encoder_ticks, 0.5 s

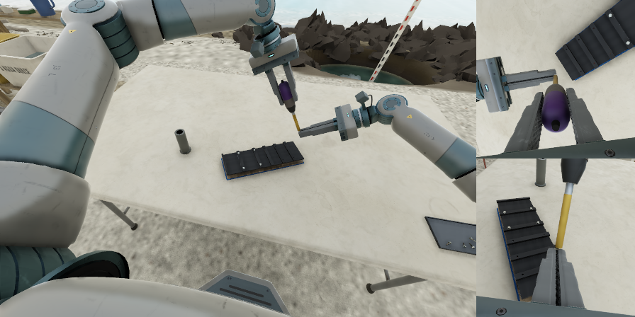R joints 65 39 -66 81 -60 63 -65, 682 -91 873, -2 85 -53, 100 2 0, 2. L joints 103 23 -95 81 116 -68 56, 684 -11 1003, 2 -47 -88, -1 88 -47, 33. Torso joints 615. Base. Head 14 50. Camera 132 18 1335, 62 16 -77, 24 -97 0
2793,2496,1299,2975,1369,2761,1311,2,3215,2312,971,2971,3368,1276,2685,33,615,0,0,2048,2208,2617

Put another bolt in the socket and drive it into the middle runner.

2796,2493,1300,2970,1370,2764,1312,3,3216,2313,972,2972,3368,1277,2685,0,615,0,0,2048,2206,2618
